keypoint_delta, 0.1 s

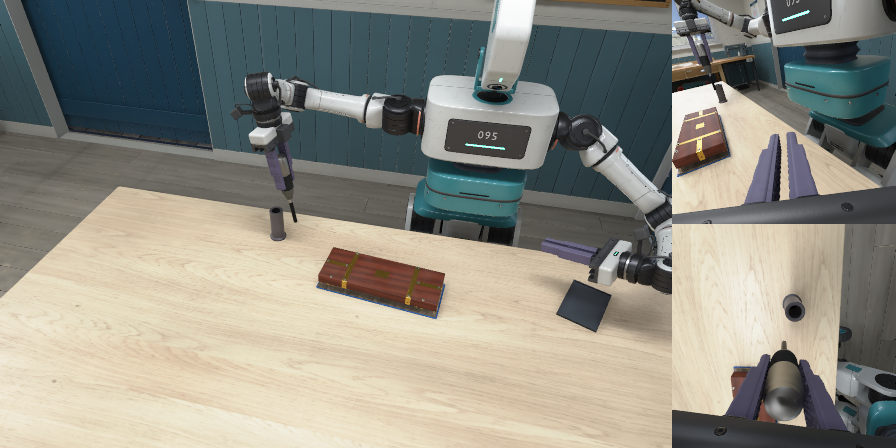R -132 717 1086, 17 98 -5, 44 -3 90, 37. L 528 794 917, -70 25 67, 69 -1 72, 9. Base. Camera 938, 0 62 78, 100 0 0

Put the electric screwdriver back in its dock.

R489474517500501536472504467 L501500500502500504496500497 B500500500
